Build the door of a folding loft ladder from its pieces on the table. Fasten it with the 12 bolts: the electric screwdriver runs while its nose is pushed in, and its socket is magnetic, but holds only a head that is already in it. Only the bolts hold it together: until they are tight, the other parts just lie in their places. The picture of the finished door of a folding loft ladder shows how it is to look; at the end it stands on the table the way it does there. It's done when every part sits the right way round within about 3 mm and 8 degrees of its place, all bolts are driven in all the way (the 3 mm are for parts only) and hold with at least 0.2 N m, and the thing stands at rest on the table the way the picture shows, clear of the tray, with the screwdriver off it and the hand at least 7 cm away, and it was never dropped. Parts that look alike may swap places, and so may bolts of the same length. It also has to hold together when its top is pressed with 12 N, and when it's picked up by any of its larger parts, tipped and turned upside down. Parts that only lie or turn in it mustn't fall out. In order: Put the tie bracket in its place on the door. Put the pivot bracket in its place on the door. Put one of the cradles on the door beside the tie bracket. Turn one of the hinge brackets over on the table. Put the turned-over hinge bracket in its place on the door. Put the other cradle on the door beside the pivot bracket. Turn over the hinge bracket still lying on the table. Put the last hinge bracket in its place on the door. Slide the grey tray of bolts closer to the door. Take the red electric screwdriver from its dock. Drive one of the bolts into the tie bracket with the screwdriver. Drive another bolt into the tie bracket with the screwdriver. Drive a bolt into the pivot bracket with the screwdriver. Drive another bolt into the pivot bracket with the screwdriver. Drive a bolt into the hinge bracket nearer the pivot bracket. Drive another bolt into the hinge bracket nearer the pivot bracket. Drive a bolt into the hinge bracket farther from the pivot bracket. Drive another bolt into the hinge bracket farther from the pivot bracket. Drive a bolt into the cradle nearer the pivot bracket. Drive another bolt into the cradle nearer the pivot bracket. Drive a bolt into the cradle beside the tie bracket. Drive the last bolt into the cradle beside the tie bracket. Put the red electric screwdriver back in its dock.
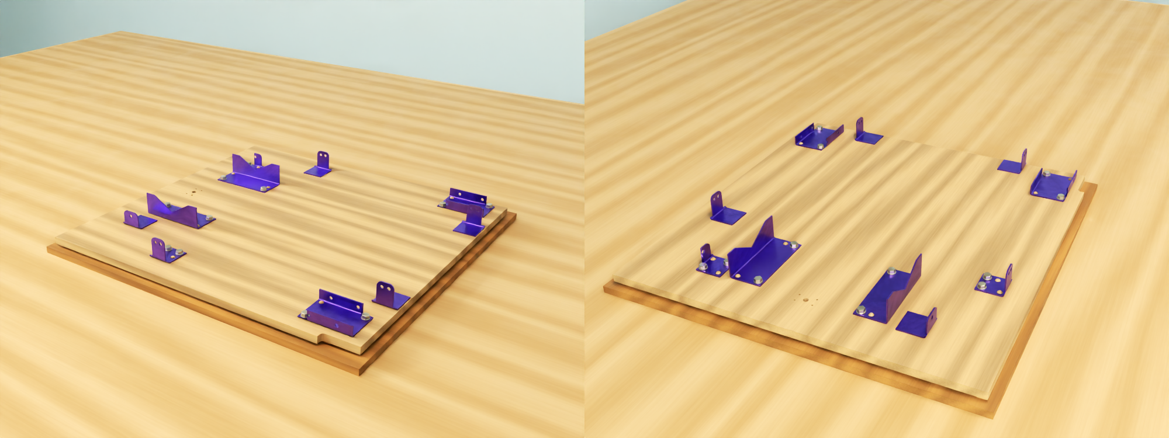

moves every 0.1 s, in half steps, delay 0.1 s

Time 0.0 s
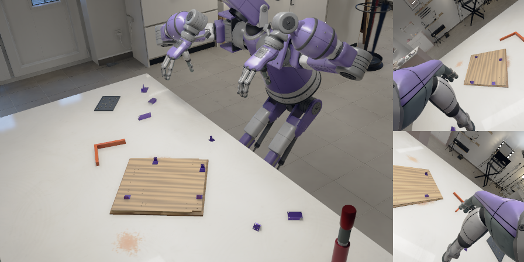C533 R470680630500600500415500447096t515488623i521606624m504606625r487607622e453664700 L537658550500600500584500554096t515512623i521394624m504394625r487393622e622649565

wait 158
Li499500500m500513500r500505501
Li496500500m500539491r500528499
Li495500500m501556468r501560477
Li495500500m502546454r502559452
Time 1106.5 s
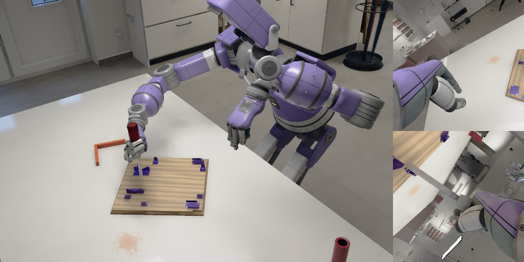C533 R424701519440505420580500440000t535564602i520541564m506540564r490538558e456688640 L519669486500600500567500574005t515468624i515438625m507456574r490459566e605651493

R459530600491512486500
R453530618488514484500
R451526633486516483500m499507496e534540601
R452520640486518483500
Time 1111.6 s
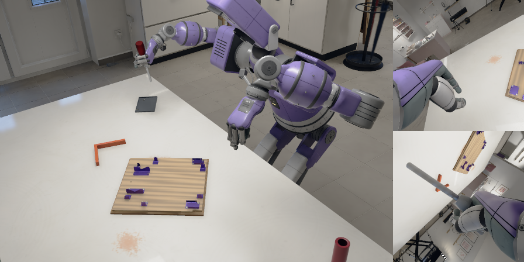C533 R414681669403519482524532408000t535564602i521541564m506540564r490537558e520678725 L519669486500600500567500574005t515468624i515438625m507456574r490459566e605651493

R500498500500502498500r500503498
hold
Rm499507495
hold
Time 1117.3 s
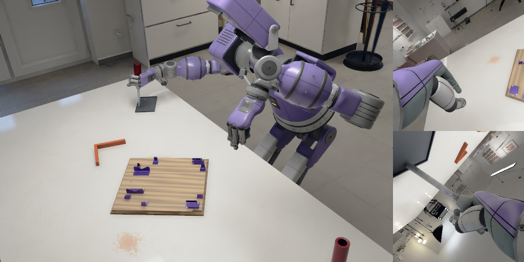C533 R401712690402494521479505402000t535564602i520541564m506540564r490538559e525710712 L519669486500600500567500574005t515468624i515438625m507456574r490459566e605651493

R505502540500546500500
R507502539500544500500
R507502539502544500500
R507502539502544500500i501506493e490496502
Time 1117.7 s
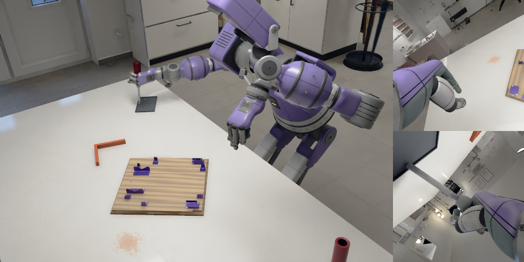C533 R403712700414494551449504414000t535564602i520541564m506540564r490538559e528705715 L519669486500600500567500574005t515468624i515438625m507456574r490459566e605651493

R507502539502546500500e485508495
R507502537500546500500
R504500536500544500500e471512490
R504500534502542500500m499507495
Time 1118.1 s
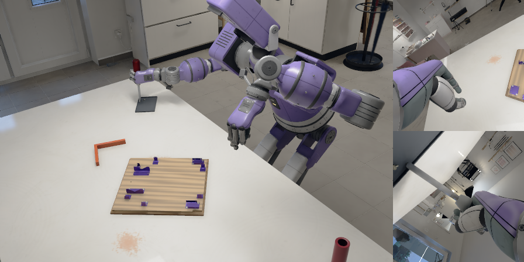C533 R405712709435494575424504435000t535564602i520541564m506540564r490538559e525705715 L519669486500600500567500574005t515468624i515438625m507456574r490459566e605651493

R501500533502540500500
R502500526500528500500
R501500520500516500500
R500500518
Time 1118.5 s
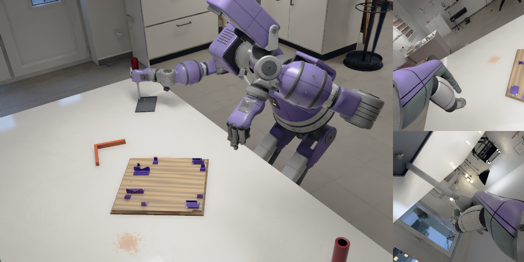C533 R406712715454494589411505454000t535564602i520541564m505540564r490538559e518708712 L519669486500600500567500574005t515468624i515438625m507456574r490459566e605651493

R500500516
R501500512r500502497
R500498508m501507496e503496503
R499496504
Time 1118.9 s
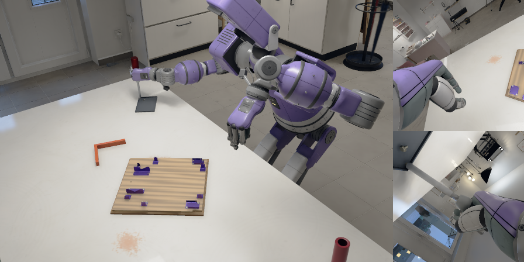C533 R407712718456494589410505456000t535564602i520541564m505540564r490538558e519708712 L519669486500600500567500574005t515468624i515438625m507456574r490459566e605651493

R498492500
R500488498i501507494
R501488498500500502500
R501492498
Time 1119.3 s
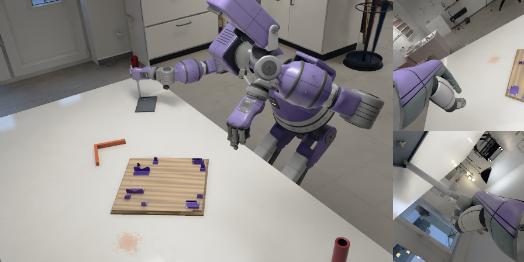C533 R407710718456494589410505456000t535564602i521541564m506540564r490538558e519707713 L519669486500600500567500574005t515468624i515438625m507456574r490459566e605651493

hold
hold
Rm499507495
R500498500
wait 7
Rm500507495
hold
hold
Rr499502498
hold
hold
hold
Rr500502498
hold
Rm501507496
hold
hold
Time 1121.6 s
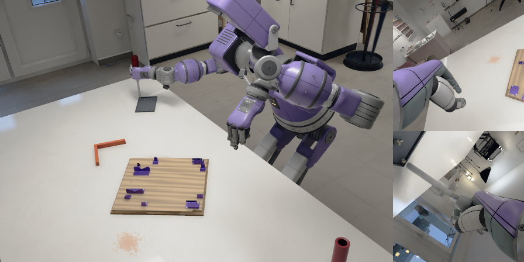C533 R407710718456493589410504456000t535564602i521541564m506540564r490538559e519707713 L519669486500600500567500574005t515468624i515438625m507456574r490459566e605651493

hold
hold
hold
Rm499507495
hold
Rr500502497
Ri500506493
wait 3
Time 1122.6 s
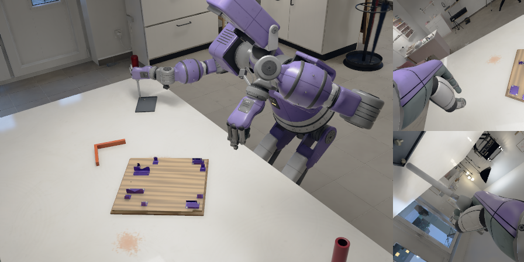C533 R407710718456493589410504456000t535564602i520541564m505540564r490538558e519707713 L519669486500600500567500574005t515468624i515438625m507456574r490459566e605651493

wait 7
R500496498i501507494
R490488492500494498500
R477474483505482497500
R464458469509472494500m501507495
R457448457513464493500e480438529
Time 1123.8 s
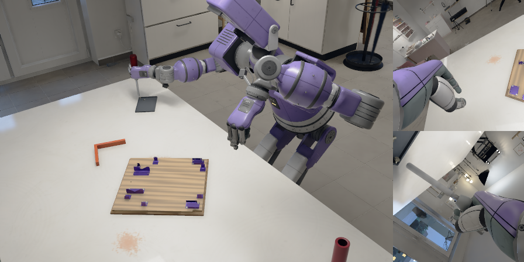C533 R404707716451492587413506451000t535564602i520541564m505540564r490538558e518705714 L519669486500600500567500574005t515468624i515438625m507456574r490459566e605651493

R457444446515458494500e478428530
R461446439517454494500e480424527
R467450436519454495500e481426523
R469452427520450497500e479426517
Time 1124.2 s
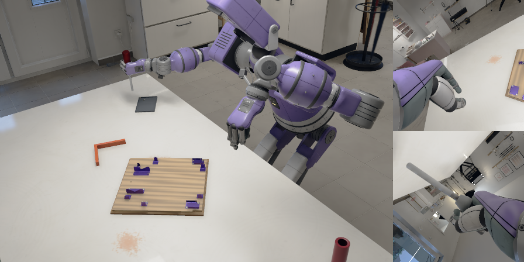C533 R395696705428486568431517430000t535564602i520541564m506540564r490538558e513692720 L519669486500600500567500574005t515468624i515438625m507456574r490459566e605651493

R472456416522442499500m499507495e478434511
R482464412525440502500e481456505
R492478420523446503500
R499488441519460504500
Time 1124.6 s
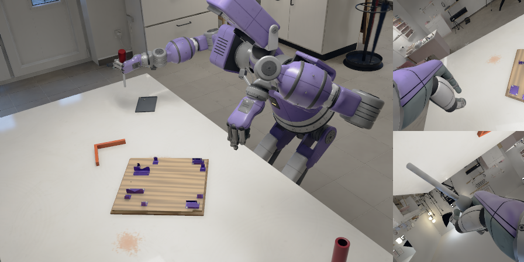C533 R388687687408477532462531413000t535564602i520541564m505540564r490538558e509679722 L519669486500600500567500574005t515468624i515438625m507456574r490459566e605651493

R501496461513470503500
R503498470509476504500e497544488
R504500474507482504500
R503502479507486503500m500507496e497536488
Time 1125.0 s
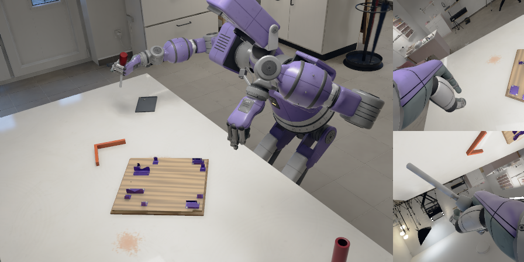C533 R388685675404471506483540410000t535564602i520541564m505540564r490538558e507685720 L519669486500600500567500574005t515468624i515438625m507456574r490459566e605651493

R504502483506486501500r499503498
R503502487504490501500
R502500491502494501500
Ri501506493m500507495
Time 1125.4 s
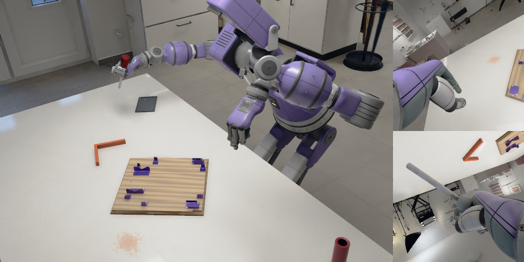C533 R389686671405469495490544411000t535564602i520541565m505540564r490538559e507692718 L519669486500600500567500574005t515468624i515438625m507456574r490459566e605651493

R500500500501498498500
Rr500502497
hold
hold
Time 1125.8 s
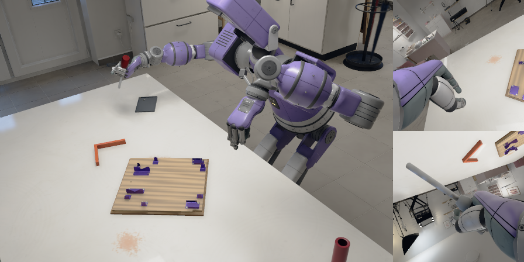C533 R389686670405469494492545411000t535564602i521541564m505540564r490538559e507692718 L519669486500600500567500574005t515468624i515438625m507456574r490459566e605651493

hold
R501498496501498496500
R503502487504490491500
R509506475511482485500e490484500
R512512471516476480500
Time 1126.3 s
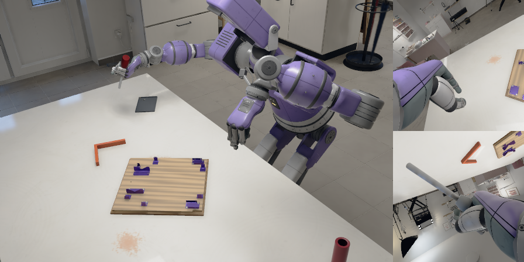C533 R389686669405472490495546411000t535564602i521541564m505540564r490538558e506691718 L519669486500600500567500574005t515468624i515438625m507456574r490459566e605651493

R516516470521472475500e480474503
R522524472526468471500
R528526477534464470500e471472499
R531530485540464470500
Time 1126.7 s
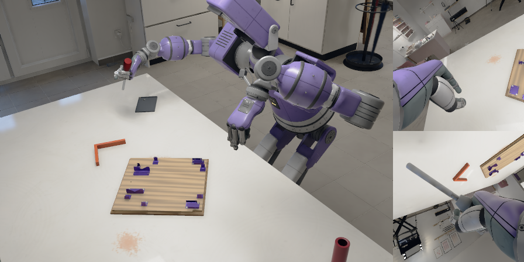C533 R393691662406490469521557421000t535564602i521541564m505540564r490538558e503686718 L519669486500600500567500574005t515468624i515438625m507456574r490459566e605651493

R536534496544464469500e468468493
R541538507548466468500
R542534521549470472500r500502497e476474493
R544530531548476477500
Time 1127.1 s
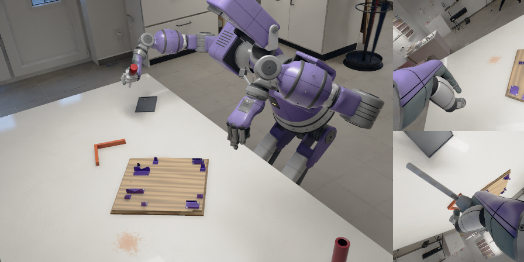C533 R401699660418522448550570450000t535564602i521541564m505540564r490538559e497680717 L519669486500600500567500574005t515468624i515438625m507456574r490459566e605651493

R539520536539482483500
R530514534530488487500
R520506524521494491500
R509502510511498495500
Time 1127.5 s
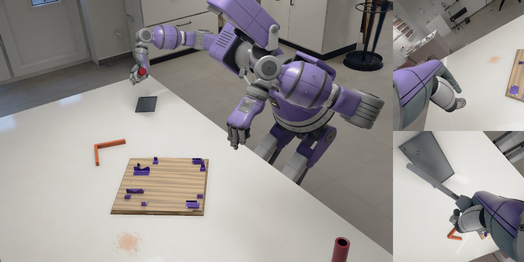C533 R409705667429547447564574479000t535564602i521541564m505540564r490538558e495678717 L519669486500600500567500574005t515468624i515438625m507456574r490459566e605651493

hold
R502500500
hold
hold
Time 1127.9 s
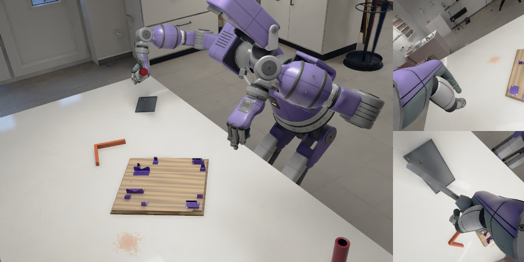C533 R410706668430550449566573483000t535564602i521541564m505540564r490538558e495677717 L519669486500600500567500574005t515468624i515438625m507456574r490459566e605651493

hold
R500508500
R500520500
R500544502
R500566502
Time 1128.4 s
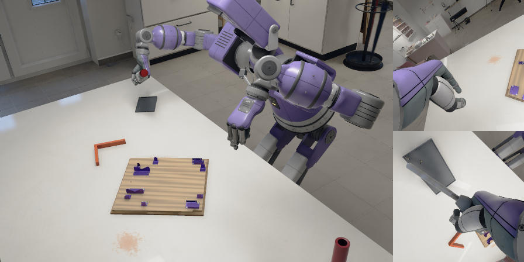C533 R410708668431550449566573483000t535564602i521541564m505540564r490538558e495678717 L519669486500600500567500574005t515468624i515438625m507456574r490459566e605651493

R500582502
R502590501
R502576501
R502560501501498498500i500507494
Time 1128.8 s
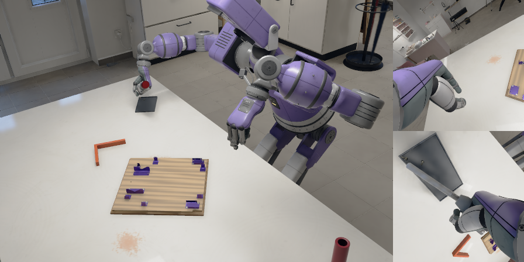C533 R410724668431550449566573483000t535564602i521541564m505540564r490538558e497680717 L519669486500600500567500574005t515468624i515438625m507456574r490459566e605651493

R500536500
R500518500m500507495r500501498
R502506500
hold
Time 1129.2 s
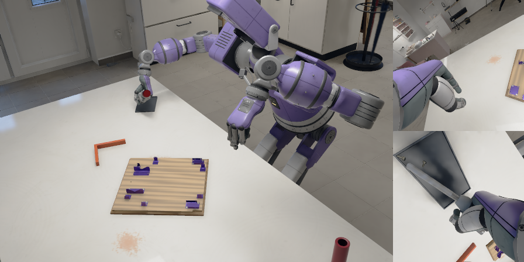C533 R410733668431551448566573484000t535564602i520541565m505540564r490538558e496680717 L519669486500600500567500574005t515468624i515438625m507456574r490459566e605651493

hold
hold
hold
Ri501506493
hold
hold
Rr500502497
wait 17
Rr499502497
hold
hold
hold
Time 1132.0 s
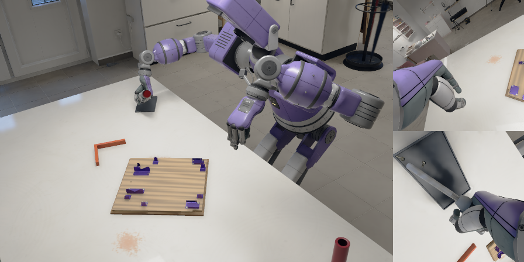C533 R410734668431551448566573484000t535564602i520541564m505540564r490538559e496680717 L519669486500600500567500574005t515468624i515438625m507456574r490459566e605651493

hold
hold
hold
hold
hold
Rr500502498
hold
hold
hold
Rr500502497
hold
hold
hold
hold
hold
Ri501507494
hold
hold
hold
hold
hold
hold
hold
hold
hold
hold
hold
hold
Ri500506493
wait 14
R498498500500502500500
R493490504494508499500
R484482510487514497500i501507494
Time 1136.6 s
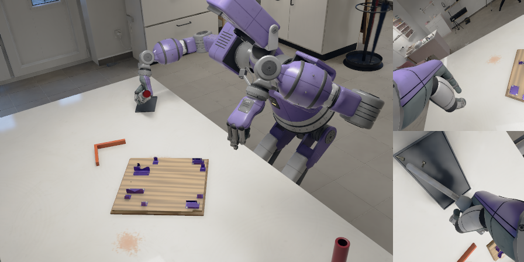C533 R410734669431551449566573483000t535564602i520541564m505540564r490538559e496680717 L519669486500600500567500574005t515468624i515438625m507456574r490459566e605651493

R472470521478526495500
R460460532468538495500
R453452544458550497500
R451448554455556500500
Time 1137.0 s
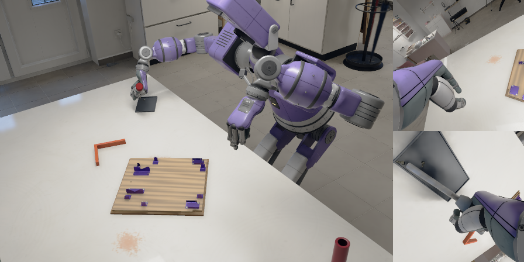C533 R403727674421543456561565455000t535564602i520541565m505540564r490538559e497682717 L519669486500600500567500574005t515468624i515438625m507456574r490459566e605651493

R455452562453556503500
R461460562456552506500
R475476551469540507500
R486486538477530505500
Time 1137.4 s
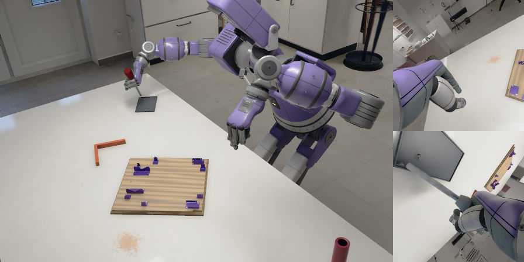C533 R394717688407530477535546418000t535564602i520541565m505540564r490538559e501688717 L519669486500600500567500574005t515468624i515438625m507456574r490459566e605651493

R494494520486516503500i501506493
R498500509494508501500
hold
hold
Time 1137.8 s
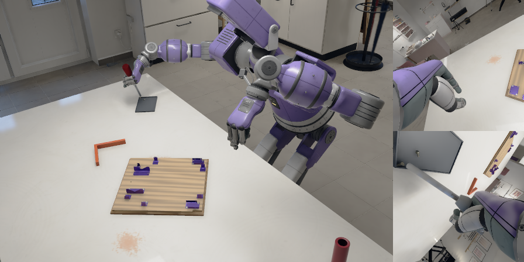C533 R392716692405526485525539411000t535564602i521541564m505540564r490538558e504692717 L519669486500600500567500574005t515468624i515438625m507456574r490459566e605651493

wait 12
Ri500507494
hold
hold
hold
hold
hold
hold
R501498504498500500500
R504496509495500503500
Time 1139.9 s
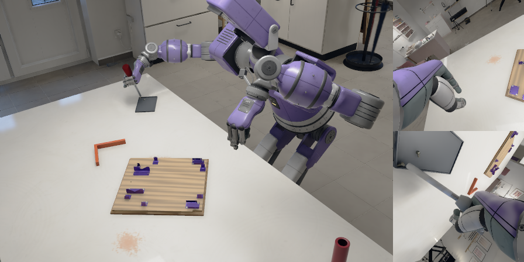C533 R392716692405526485525539411000t535564602i520541565m505540564r490538558e504692717 L519669486500600500567500574005t515468624i515438625m507456574r490459566e605651493

R506494515491500504500
R508492517487500507500
R508494519485500508500i501506493
R508492519486500509500
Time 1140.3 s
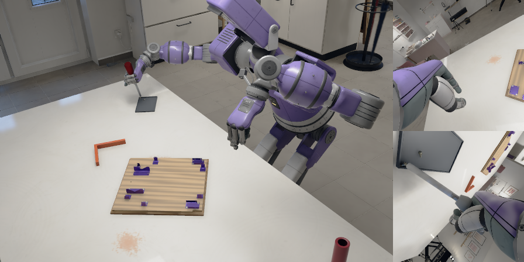C533 R393715695404520483523534409000t535564602i520541565m505540564r490538558e505695716 L519669486500600500567500574005t515468624i515438625m507456574r490459566e605651493

R507492521486502509500
R506492519485500508500
R506494519485500508500
R506492519486500509500
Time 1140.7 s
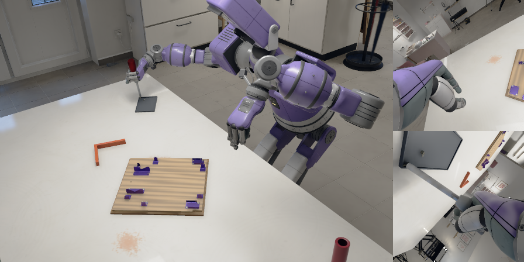C533 R395714699402512482521525406000t535564602i520541564m505540564r490538558e507700714 L519669486500600500567500574005t515468624i515438625m507456574r490459566e605651493

R507492521485502508500
R505490521485500508500
R506492517487500507500
R505496513489500507500
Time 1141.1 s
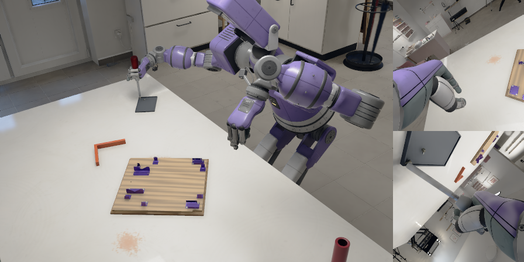C533 R396712703402504481519516403000t535564602i520541564m505540564r490538558e507703712 L519669486500600500567500574005t515468624i515438625m507456574r490459566e605651493

R502502510
R501506504
R500506500
R500504500
